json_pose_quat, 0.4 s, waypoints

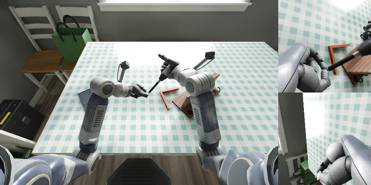R 566 -109 256, 73 67 10, 48 -40 -78, 0, tips 15 21 124, 21 27 114, 7 42 75, -10 38 74, -22 37 73. L 437 -47 142, -17 -87 -46, -86 -10 50, 0, tips 17 -39 106, 19 -52 108, 7 -44 67, -10 -42 59, -22 -41 54. Base. Head 0 53. Camera 107 -1 597, 60 0 -80, 0 -100 0
{"right": {"position": [0.566, -0.109, 0.256], "rotation": [0.543, -0.669, 0.052, -0.504], "gripper": 0.000, "thumb": [0.015, 0.021, 0.124], "index": [0.021, 0.027, 0.114], "middle": [0.007, 0.042, 0.075], "ring": [-0.010, 0.038, 0.074], "little": [-0.022, 0.037, 0.073]}, "left": {"position": [0.437, -0.047, 0.142], "rotation": [0.481, 0.715, -0.468, 0.196], "gripper": 0.000, "thumb": [0.017, -0.039, 0.106], "index": [0.019, -0.052, 0.108], "middle": [0.007, -0.044, 0.067], "ring": [-0.010, -0.042, 0.059], "little": [-0.022, -0.041, 0.054]}, "base": [0.000, 0.000, 0.000], "head": [0.000, 0.925]}

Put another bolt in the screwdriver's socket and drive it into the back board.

{"right": {"position": [0.567, -0.112, 0.259], "rotation": [0.543, -0.670, 0.056, -0.503], "thumb": [0.024, 0.048, 0.116], "index": [0.025, 0.012, 0.100], "middle": [0.007, 0.042, 0.072], "ring": [-0.010, 0.040, 0.066], "little": [-0.021, 0.039, 0.060]}, "left": {"position": [0.437, -0.048, 0.143], "rotation": [0.481, 0.715, -0.469, 0.197], "thumb": [0.018, -0.041, 0.105], "index": [0.019, -0.049, 0.106], "ring": [-0.010, -0.042, 0.058], "little": [-0.021, -0.040, 0.054]}}
